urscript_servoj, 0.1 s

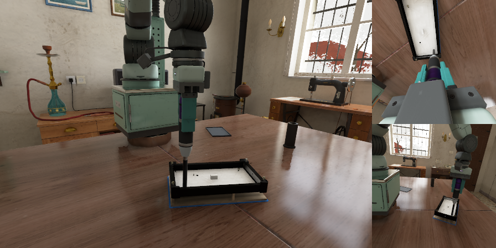R joints 21 35 17 112 -17 36 -62, 443 -92 193, 0 0 -100, 93 -37 0, 32. Camera 793 -322 307, -81 53 -27, 54 84 2
servoj([0.3657, 0.6079, 0.2912, 1.9541, -0.2883, 0.6228, -1.0753])
rq_move(168)

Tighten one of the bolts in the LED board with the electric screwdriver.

servoj([0.3639, 0.6133, 0.2861, 1.9605, -0.2938, 0.6063, -1.0718])
rq_move(195)
